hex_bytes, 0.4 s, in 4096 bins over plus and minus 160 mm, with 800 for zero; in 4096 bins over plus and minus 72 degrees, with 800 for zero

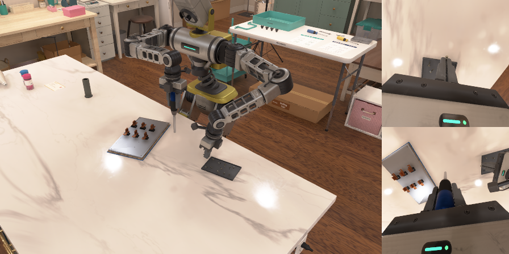R -76 693 1251, 0 100 0, 85 0 -53, 31. L 69 883 1137, -16 97 16, 55 -5 84, 2. Base. Camera 1683, 0 54 84, 100 0 0

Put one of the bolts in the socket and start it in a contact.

800800800800800800FFFBCA8718CB77ABA58A2FF9800800800
